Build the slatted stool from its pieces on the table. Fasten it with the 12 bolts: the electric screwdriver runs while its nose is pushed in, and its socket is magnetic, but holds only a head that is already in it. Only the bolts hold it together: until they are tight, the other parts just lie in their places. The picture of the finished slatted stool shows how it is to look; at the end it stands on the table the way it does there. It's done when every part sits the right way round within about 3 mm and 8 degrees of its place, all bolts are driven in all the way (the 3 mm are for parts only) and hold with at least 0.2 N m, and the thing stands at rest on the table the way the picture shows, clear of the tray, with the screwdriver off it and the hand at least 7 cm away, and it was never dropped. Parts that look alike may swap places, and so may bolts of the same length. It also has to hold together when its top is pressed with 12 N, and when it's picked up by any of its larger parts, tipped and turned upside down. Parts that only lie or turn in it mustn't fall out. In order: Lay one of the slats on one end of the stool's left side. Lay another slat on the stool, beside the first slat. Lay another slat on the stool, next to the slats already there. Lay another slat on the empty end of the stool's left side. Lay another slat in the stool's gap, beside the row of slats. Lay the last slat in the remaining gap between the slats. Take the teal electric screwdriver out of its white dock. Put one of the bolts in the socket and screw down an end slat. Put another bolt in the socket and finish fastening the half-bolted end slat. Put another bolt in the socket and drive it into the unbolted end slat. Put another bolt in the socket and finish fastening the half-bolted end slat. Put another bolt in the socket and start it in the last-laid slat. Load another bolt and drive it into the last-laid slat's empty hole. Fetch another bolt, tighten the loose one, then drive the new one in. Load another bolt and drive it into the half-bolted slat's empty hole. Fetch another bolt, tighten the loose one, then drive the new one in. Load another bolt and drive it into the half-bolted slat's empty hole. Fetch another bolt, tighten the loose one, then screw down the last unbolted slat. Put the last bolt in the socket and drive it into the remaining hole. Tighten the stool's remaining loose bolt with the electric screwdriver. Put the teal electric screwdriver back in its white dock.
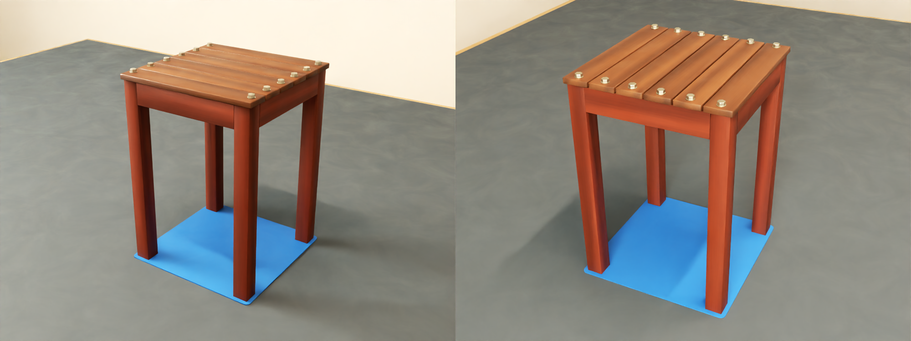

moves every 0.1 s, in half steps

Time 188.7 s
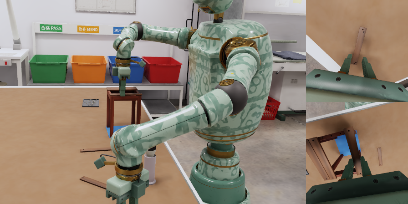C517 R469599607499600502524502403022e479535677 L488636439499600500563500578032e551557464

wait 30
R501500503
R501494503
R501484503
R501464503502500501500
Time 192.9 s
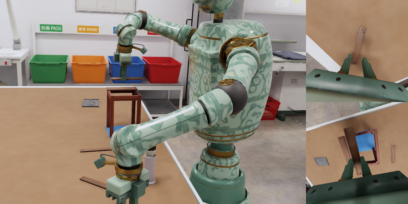C517 R468586624495598520523520405022e483521683 L488636439499600500563500578032e551557464

R498540519508500501500
R501524507
R501508503502500501500
hold
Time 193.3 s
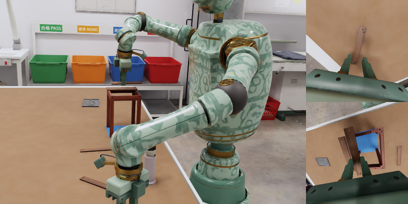C517 R468591626495597523523523405022e483523683 L488636439499600500563500578032e551557464

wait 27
R500500500
R498504499
R495512498502498501500
R489520495505498502500
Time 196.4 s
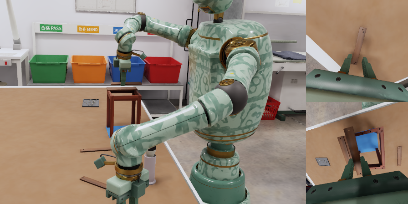C517 R467592625494597523523524406022e482524683 L488636439499600500563500578032e551557464

R485526495507498503500
R486526496505500502500
R490522498
R496516500502500501500
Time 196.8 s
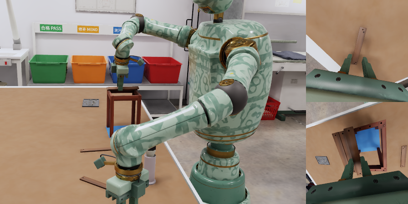C517 R464597624493596527523528407022e480526679 L488636439499600500563500578032e551557464

R500510500
R503506499
hold
R502502501
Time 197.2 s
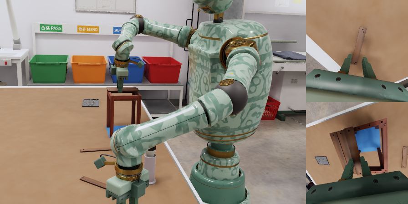C517 R464599624493596527524528407022e480526678 L488636439499600500563500578032e551557464

hold
hold
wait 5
R502500501500500500515
R502500501500500500505
